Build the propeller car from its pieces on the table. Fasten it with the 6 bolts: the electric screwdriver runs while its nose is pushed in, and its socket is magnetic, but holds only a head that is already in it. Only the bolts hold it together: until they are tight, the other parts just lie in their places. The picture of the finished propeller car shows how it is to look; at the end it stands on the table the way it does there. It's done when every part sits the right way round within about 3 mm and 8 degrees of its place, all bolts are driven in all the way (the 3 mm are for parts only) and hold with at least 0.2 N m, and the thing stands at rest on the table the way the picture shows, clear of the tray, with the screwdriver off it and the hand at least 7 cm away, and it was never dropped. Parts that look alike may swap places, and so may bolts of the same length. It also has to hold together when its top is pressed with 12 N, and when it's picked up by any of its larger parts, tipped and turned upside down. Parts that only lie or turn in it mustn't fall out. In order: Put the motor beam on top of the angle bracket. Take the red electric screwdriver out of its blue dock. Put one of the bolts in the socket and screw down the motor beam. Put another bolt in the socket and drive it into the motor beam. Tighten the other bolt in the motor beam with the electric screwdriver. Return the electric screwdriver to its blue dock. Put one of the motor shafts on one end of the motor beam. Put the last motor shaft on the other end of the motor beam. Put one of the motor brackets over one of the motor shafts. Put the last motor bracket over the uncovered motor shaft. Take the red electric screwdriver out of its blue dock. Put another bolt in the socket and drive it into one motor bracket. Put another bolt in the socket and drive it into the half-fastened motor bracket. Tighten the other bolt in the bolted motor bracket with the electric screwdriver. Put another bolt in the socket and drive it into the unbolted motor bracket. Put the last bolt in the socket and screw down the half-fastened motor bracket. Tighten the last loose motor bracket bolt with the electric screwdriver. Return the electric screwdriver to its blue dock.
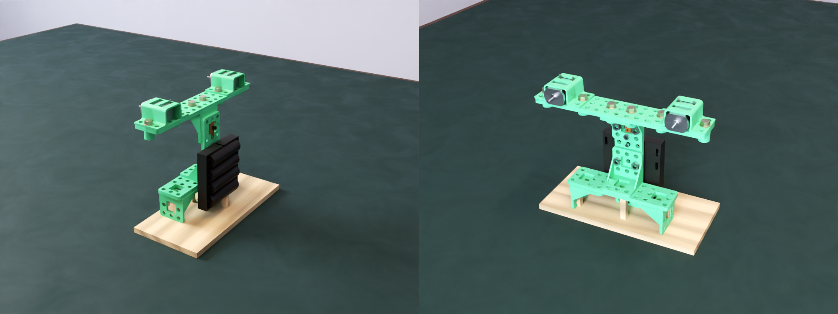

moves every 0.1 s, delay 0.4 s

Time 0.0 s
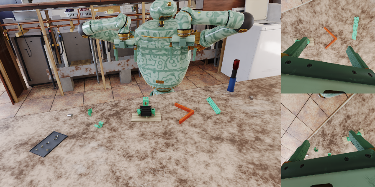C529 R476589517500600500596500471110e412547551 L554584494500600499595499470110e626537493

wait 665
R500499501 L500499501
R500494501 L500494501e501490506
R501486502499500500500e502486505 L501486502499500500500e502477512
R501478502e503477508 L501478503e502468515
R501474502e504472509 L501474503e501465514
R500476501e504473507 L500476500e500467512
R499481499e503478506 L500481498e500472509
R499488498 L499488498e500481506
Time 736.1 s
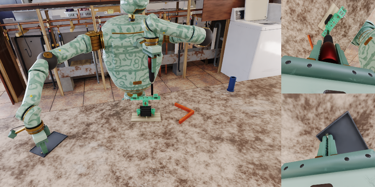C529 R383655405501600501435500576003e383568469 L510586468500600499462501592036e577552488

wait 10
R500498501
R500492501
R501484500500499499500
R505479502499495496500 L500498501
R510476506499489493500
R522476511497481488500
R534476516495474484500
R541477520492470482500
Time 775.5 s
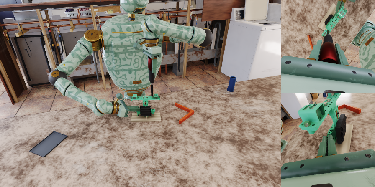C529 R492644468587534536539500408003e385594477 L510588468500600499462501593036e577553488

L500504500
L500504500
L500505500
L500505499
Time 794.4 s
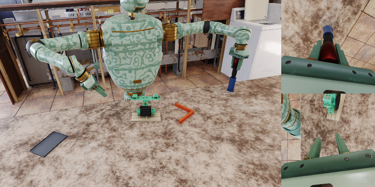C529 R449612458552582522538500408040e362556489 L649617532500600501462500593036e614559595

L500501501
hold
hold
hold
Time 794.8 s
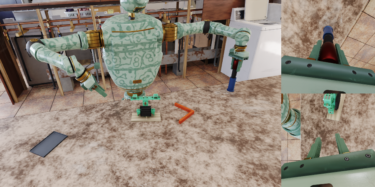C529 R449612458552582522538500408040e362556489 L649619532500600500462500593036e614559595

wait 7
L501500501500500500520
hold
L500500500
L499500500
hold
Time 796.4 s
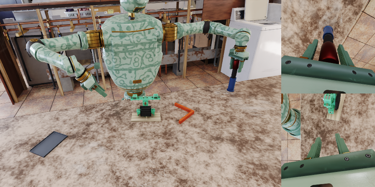C529 R449612458552582522538500408040e362556489 L649619532500600500462500593056e614559595

L501476499
L501469499
L500465500
L499465502e501495499
L499472502
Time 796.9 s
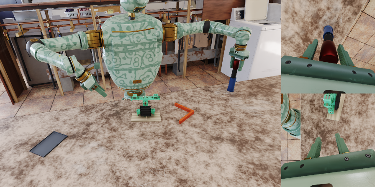C529 R449612458552582522538500408040e362556489 L649616532500600500462500593056e614558595

L500481501
L500491500
hold
hold
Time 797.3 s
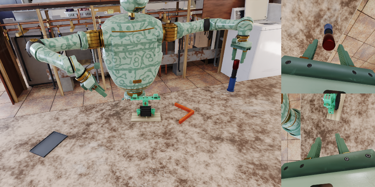C529 R449612458552582522538500408040e362556489 L649602532500600500462500593056e615556595

hold
hold
hold
hold
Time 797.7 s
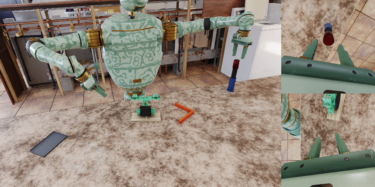C529 R449612458552582522538500408040e363555489 L649597532500600500462500593056e615554594

hold
hold
hold
hold
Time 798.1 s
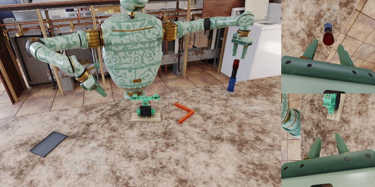C529 R449612458552582522538500408040e363555489 L649597532500600500462500593056e615554594

hold
hold
hold
hold
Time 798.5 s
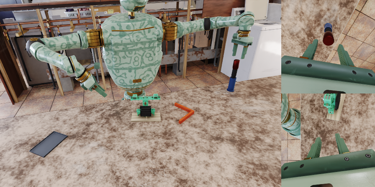C529 R449612458552582522538500408040e363555489 L649597532500600500462500593056e615554594

done
